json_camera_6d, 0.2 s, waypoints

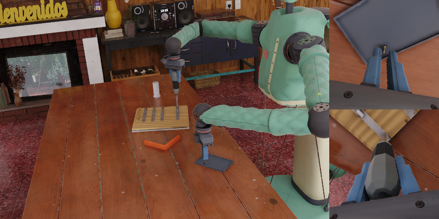R 66 -176 2196, 8 92 39, -82 -16 54, 34. L 179 207 1664, 8 92 39, 22 37 -90, 10. Camera 1659, -8 -92 -39
{"right": {"position": [0.066, -0.176, 2.196], "rotation": [-0.560, 0.362, -0.745, -0.824, -0.157, 0.544], "gripper": 0.034}, "left": {"position": [0.179, 0.207, 1.664], "rotation": [0.973, -0.157, 0.172, 0.219, 0.368, -0.904], "gripper": 0.010}}

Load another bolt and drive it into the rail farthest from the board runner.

{"right": {"position": [0.066, -0.174, 2.197], "rotation": [-0.560, 0.362, -0.745, -0.825, -0.158, 0.543], "gripper": 0.000}, "left": {"position": [0.179, 0.207, 1.664], "rotation": [0.973, -0.157, 0.172, 0.219, 0.369, -0.903], "gripper": 0.010}}
